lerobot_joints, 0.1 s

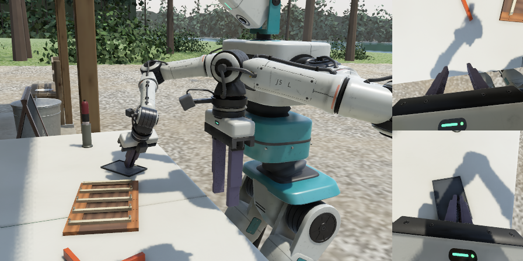R joints 79 43 -109 113 55 -102 -27, 410 -328 781, 13 -58 -80, -98 -22 1, 6. L joints 79 78 -68 127 95 -100 49, 340 330 938, 0 0 -100, 0 -100 0, 56. Torso joints 327. Base. Camera 656 947 1257, -36 -90 -26, -93 37 2
{"right_j1.pos": 79.5, "right_j2.pos": 43.1, "right_j3.pos": -109.3, "right_j4.pos": 112.9, "right_j5.pos": 54.5, "right_j6.pos": -102.0, "right_j7.pos": -27.1, "right_grip.pos": 5, "left_j1.pos": 78.7, "left_j2.pos": 77.9, "left_j3.pos": -68.0, "left_j4.pos": 127.0, "left_j5.pos": 94.9, "left_j6.pos": -100.1, "left_j7.pos": 49.1, "left_grip.pos": 44, "t1.pos": 326.8, "forward.pos": 0.0, "left.pos": 0.0, "turn_left.pos": 0.0}

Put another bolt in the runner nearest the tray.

{"right_j1.pos": 81.1, "right_j2.pos": 46.4, "right_j3.pos": -106.8, "right_j4.pos": 116.1, "right_j5.pos": 56.3, "right_j6.pos": -100.8, "right_j7.pos": -27.7, "right_grip.pos": 0, "left_j1.pos": 78.7, "left_j2.pos": 77.9, "left_j3.pos": -68.0, "left_j4.pos": 127.1, "left_j5.pos": 94.9, "left_j6.pos": -100.2, "left_j7.pos": 49.1, "left_grip.pos": 44, "t1.pos": 326.8, "forward.pos": 0.0, "left.pos": 0.0, "turn_left.pos": 0.0}
